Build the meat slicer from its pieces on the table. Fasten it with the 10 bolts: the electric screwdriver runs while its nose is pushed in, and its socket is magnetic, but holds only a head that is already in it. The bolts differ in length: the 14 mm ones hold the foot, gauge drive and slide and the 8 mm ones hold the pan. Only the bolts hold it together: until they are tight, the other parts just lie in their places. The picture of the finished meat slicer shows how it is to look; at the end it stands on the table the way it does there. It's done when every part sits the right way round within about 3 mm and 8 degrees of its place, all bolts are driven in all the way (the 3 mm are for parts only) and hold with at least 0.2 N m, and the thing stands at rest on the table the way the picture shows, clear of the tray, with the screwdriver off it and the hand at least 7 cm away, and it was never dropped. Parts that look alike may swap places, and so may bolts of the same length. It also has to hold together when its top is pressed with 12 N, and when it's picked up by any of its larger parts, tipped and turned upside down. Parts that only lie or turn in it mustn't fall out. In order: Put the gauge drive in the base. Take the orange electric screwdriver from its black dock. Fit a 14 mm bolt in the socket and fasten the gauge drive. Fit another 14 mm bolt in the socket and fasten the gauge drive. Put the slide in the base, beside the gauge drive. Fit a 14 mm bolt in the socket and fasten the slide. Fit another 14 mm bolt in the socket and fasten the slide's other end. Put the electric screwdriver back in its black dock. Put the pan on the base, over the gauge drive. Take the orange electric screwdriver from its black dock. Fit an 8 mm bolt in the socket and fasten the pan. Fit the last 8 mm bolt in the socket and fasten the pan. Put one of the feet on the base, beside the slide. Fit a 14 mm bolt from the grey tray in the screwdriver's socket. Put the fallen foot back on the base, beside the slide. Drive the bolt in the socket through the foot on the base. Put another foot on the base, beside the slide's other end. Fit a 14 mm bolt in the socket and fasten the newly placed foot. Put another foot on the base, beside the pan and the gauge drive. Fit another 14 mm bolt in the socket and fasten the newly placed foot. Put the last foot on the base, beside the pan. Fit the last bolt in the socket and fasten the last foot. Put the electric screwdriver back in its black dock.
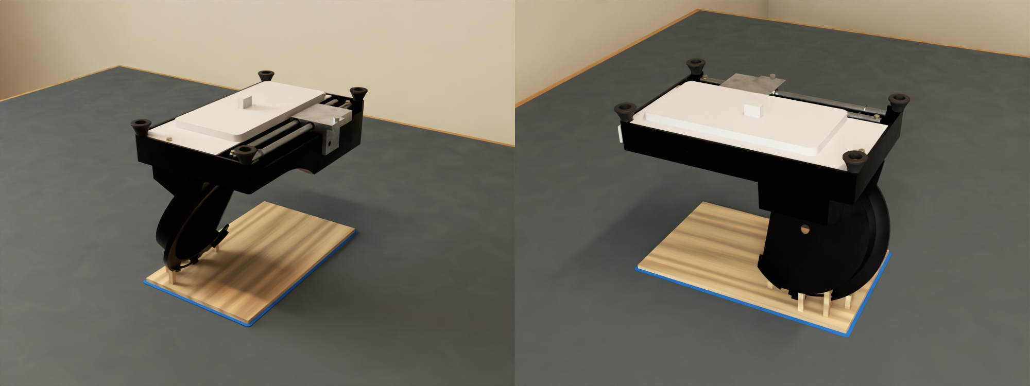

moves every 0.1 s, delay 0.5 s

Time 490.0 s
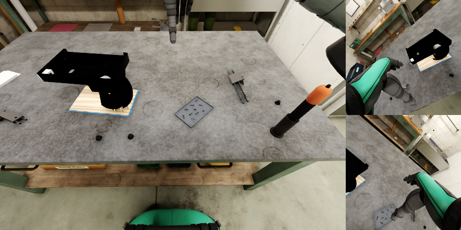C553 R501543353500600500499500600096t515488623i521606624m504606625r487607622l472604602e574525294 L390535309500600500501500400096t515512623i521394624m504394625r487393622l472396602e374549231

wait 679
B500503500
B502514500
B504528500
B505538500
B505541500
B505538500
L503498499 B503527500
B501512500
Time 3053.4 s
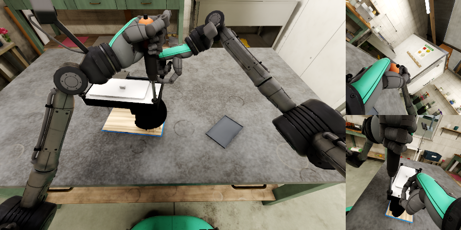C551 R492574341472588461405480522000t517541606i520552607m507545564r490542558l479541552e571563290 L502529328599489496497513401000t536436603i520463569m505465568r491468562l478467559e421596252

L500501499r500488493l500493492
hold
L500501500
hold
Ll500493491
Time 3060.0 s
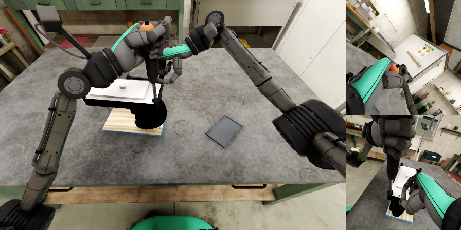C551 R492574341472588461405480522000t517541606i520552607m507545564r490542558l479541552e570563290 L503531328599489496497514401000t536436603i520463569m505465568r491467563l479467559e420596251

hold
hold
hold
L499504501r500488491
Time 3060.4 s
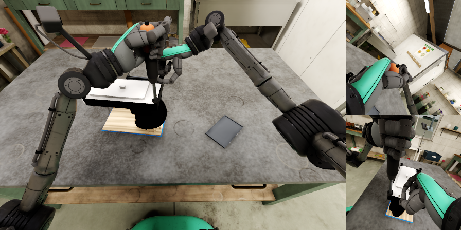C551 R492574341472588461405480522000t517541606i520552607m507545564r490542558l479541552e570563290 L503531328599489496497514401000t536436603i520463569m505465568r491467563l479468559e420596251

hold
hold
hold
hold
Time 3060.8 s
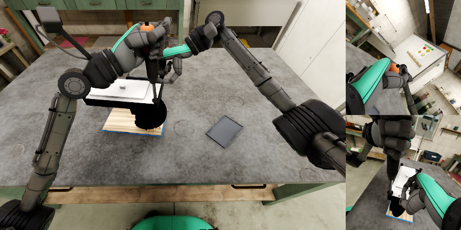C551 R492574341472588461405480522000t517541606i520552607m507545564r490542558l479541552e570563290 L503531328599489496497514401000t536436603i520463569m505465568r491467563l479468559e420596251

L499504501
Ll499493491
hold
hold
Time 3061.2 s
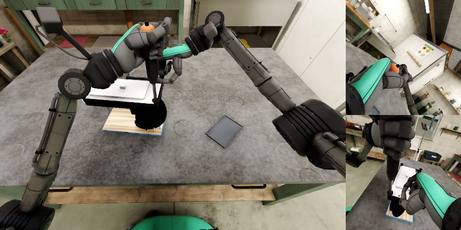C551 R492574341472588461405480522000t517541606i520552607m507545564r490542558l479541552e570563290 L503531328599489496497514401000t536436603i520463569m505465568r491468562l479467559e420596251

hold
Ll500493491e485493501
Lr499488493
hold
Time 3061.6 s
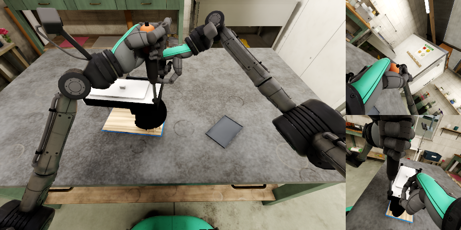C551 R492574341472588461405480522000t517541606i520552607m507545564r490542558l479541552e570563290 L503532328599489496497514401000t536436603i520463569m505465568r491468562l478468559e420596251

hold
hold
hold
L499504501
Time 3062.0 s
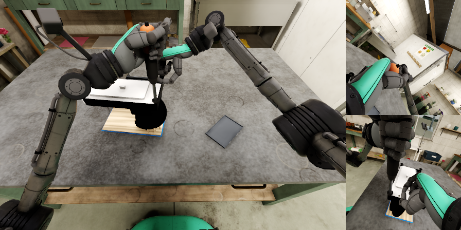C551 R492574341472588461405480522000t517541606i520552607m507545564r490542558l479541552e570563290 L502532328599489496498514401000t536436603i520463569m505465569r491468562l478468559e418595251

hold
Ll501493491
hold
Li500491486
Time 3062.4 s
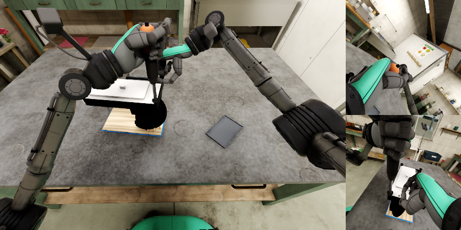C551 R492574341472588461405480522000t517541606i520552607m507545564r490542558l479541552e570563290 L502532328599489496498514401000t536436603i520463569m505465569r491468563l478467559e416594251

Ll500493491
Lr500488492
hold
Li501491486
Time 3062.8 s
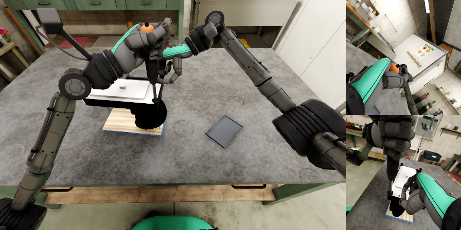C551 R492574341472588461405480522000t517541606i520552607m507545564r490542558l479541552e570563290 L502532328599489496497514401000t536436603i520463569m505465569r491468563l479467559e416594251

hold
Lr500488493
hold
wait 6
Li502492486
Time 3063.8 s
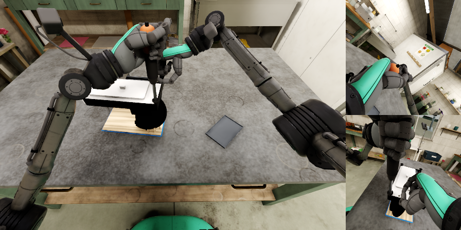C551 R492574341472588461405480522000t517541606i520552607m507545564r490542558l479541552e570563290 L502532328599489496497514401000t535436603i520463569m505465569r491468563l479467559e416594251

hold
Lm500491491
hold
Ll499493491
L499503501
L499501502
L499497501l500493491
L499493501i501491485
L499487500
L499478499
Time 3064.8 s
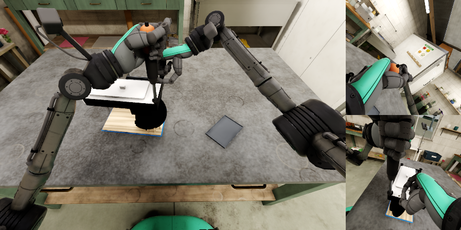C551 R492574341472588461405480522000t517541606i520552607m507545564r490542558l479541552e570563290 L502532328599489496497514401000t536436603i520463569m506465568r491468563l478467559e416594251

L500477498
L500482499
L500489500
Li501491486
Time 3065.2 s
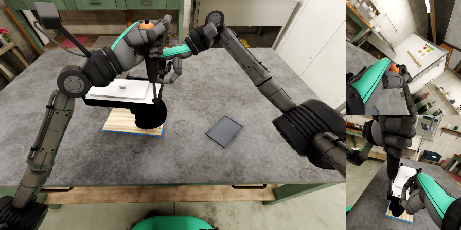C551 R492574341472588461405480522000t517541606i520552607m507545564r490542558l479541552e570562290 L503530328599489496497512401000t536436603i520463569m506465568r491468563l478468559e417594252

hold
L500499499
hold
hold
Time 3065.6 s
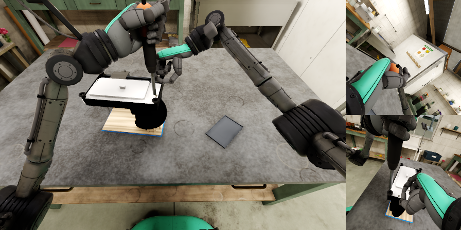C551 R492574341472588461405480522000t517541606i520552607m507545564r490542558l479541552e570562290 L502522328599489496498513401000t536436603i520463569m506465568r491468563l478468559e418592257

hold
hold
Lm499491492
hold
hold
hold
Ll501493490
hold
hold
Ll500493491
Lm500491492
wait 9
Ll500493492
hold
Lr499487494
hold
hold
hold
Lr500488492
Lm500491492
hold
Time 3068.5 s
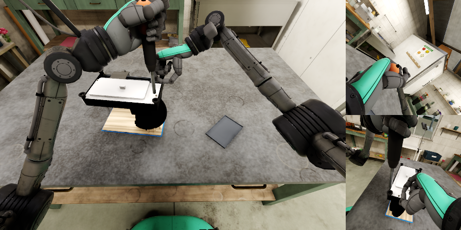C551 R492574341472588461405480522000t517541606i520552607m507545564r490542558l479541552e570563290 L502521328599489496498513401000t536436603i520463569m505465569r491467563l478468559e418592258

hold
hold
hold
Lr500488492
hold
hold
hold
hold
Lr500488491
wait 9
Lr500488493
hold
Lm500491491
hold
hold
hold
hold
hold
hold
Lm500491492
hold
hold
hold
hold
hold
Lr501487493
hold
hold
hold
hold
Lr500487493
hold
hold
hold
hold
Lr499488493
hold
hold
hold
hold
hold
hold
Lm499491492
hold
hold
hold
Ll501492491
hold
hold
hold
Lm500491492
Ll500493492
hold
hold
hold
hold
hold
hold
hold
Lr500487493
Lm500491491l500493491
hold
hold
hold
hold
hold
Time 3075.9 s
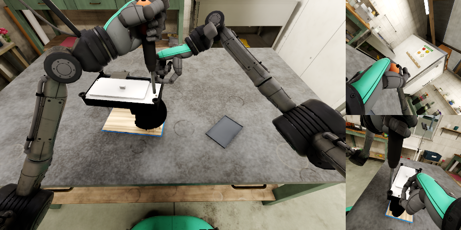C551 R492574341472588461405480522000t517541606i520552607m507545564r490542558l479541552e570563290 L502521328599489496498513401000t536436603i520463569m505465569r491468563l478467559e418592258

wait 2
Lr501488492
hold
Lm500491492r500488491
hold
R502499500500501500500
R509498500501503500500
R518497500503506500500
R531494500506509499500
R541492500508512499500
R547491500508514499500 L501499499
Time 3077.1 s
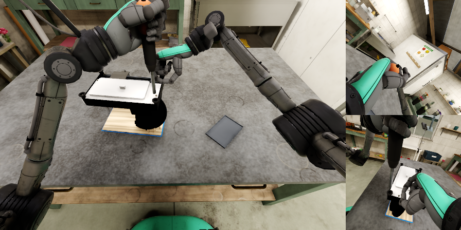C551 R492574341472588461405480522000t517541606i520552607m507545564r490542558l479541552e571563290 L502521328599489496498513401000t536436603i520463569m506465568r491468563l478468559e418592258

R549492499508515499500e545501473
R550492499509515499500
R550492499509515499500 Lr500488493
R549492499508515499500
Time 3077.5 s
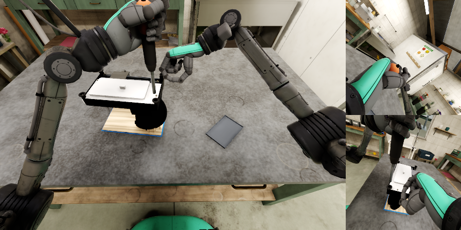C551 R502572342470590470407479531000t517541606i520552607m507545564r490542558l479541552e579564286 L502521328599489496498513401000t536436603i520463569m506465568r491468562l478468559e418592258

R548492499508515499500
R548492499509514499500
R549492498509514499500
R549492498509515499500
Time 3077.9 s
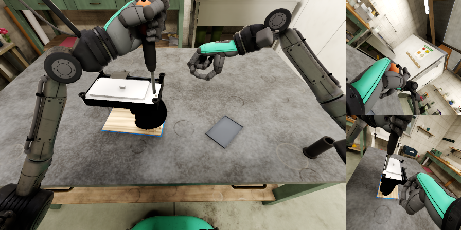C551 R523569342466593490416475548000t517541606i520552607m507545564r490542558l479541552e598566275 L502521328599489496497513401000t536436603i520463569m506465568r491468562l478468559e418592258

R548492499508515499500e526477459
R545493500508514499500
R539494500507513499500
R528496499505509499500
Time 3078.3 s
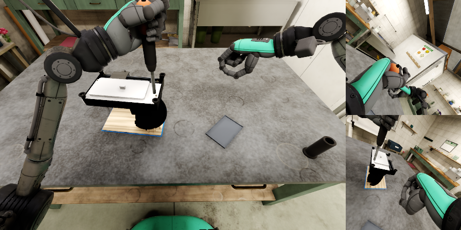C551 R544566342467594510428469562000t517541606i520552607m507545564r490542558l479541552e612563259 L502521328599489496497513401000t536436603i520463569m506465568r491468562l478468559e418592258

R517497499503505499500
R508498499 Ll499493492
R502499500
R500500500500501500500 Li502491487
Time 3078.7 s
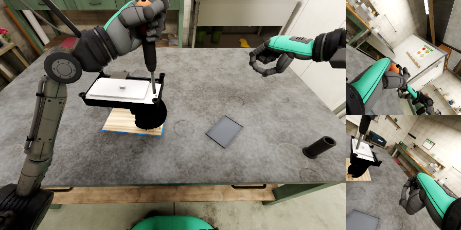C551 R565562343473592528443461572000t517541606i520552607m507545564r490542558l479541552e623554241 L502521328599489496497513401000t536436603i520463569m506465568r491468562l478468559e418592258

Ll500493492
hold
hold
hold
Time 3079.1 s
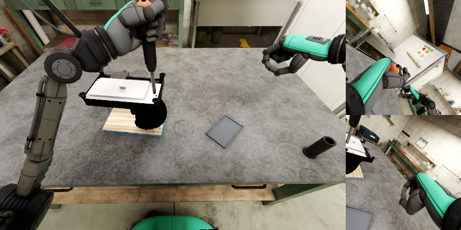C551 R571561343475591534447458574000t517541606i520552607m507545564r490542558l479541552e626549234 L502521328599489496498513401000t536436603i520463569m506465568r491468562l478468559e418592258

Ll500493491
Li501491486
Lr499488493
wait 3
Ll501493491 B499497500
B498492500
Lr500488492 B497487500
B496483500
B494479500
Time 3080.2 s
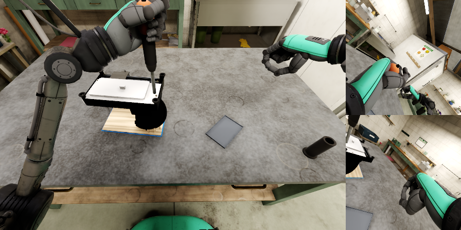C551 R571561343476591534448458575000t517541606i520552607m507545564r490542558l479541552e626549234 L502521328599489496498513401000t536436603i520463569m506465569r490467563l478468559e418592258

B493475500
Ll500493492 B492471500
B492467500
B491463500
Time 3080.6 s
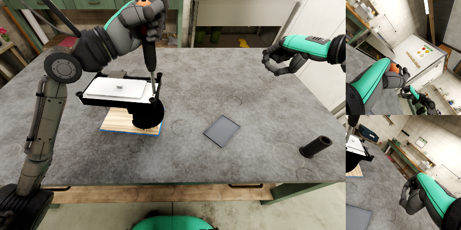C551 R571561343476591534448459575000t517541606i520552607m507545564r490542558l479541552e625549234 L502521328599488496498513401000t536436603i520463569m506465568r490467563l479467559e418592258

B490460501
B488458501
Lm499491492 B488455500
Lr500488491 B488452500
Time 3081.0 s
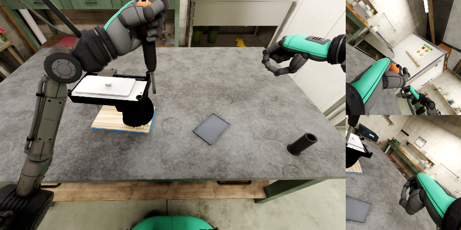C551 R571561343476591534448459575000t517541606i520552607m507545564r490542558l479541552e625549234 L502521328599488496498513401000t536436603i520463569m506465568r491467563l478467559e417592258

B487451500
B486449500
B486448500
B486447501
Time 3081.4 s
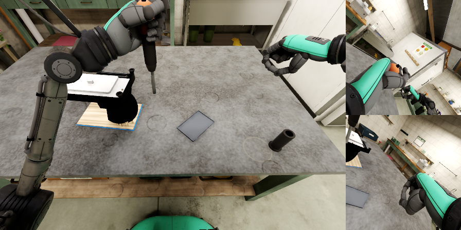C551 R571561343476591534448459575000t517541606i520552607m507545564r490542558l479541552e624549234 L502521328599489496498513401000t536436603i520463569m506465568r490467563l478467559e416592258

Lm500491492 B486447500
B486446500
Li501491486 B486447500
B487447501
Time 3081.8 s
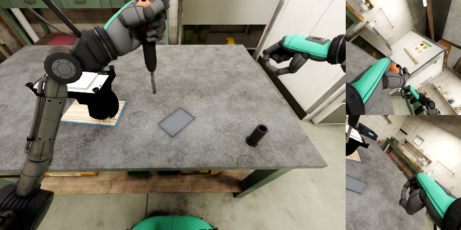C551 R571561343476591534448459575000t517541606i520552607m507545564r490542558l479541552e623549234 L502521328599489496498513401000t536436603i520463569m505465569r491468562l478467559e416592259

Lr501488492 B487449500
B487450500
B487452500
B488454500
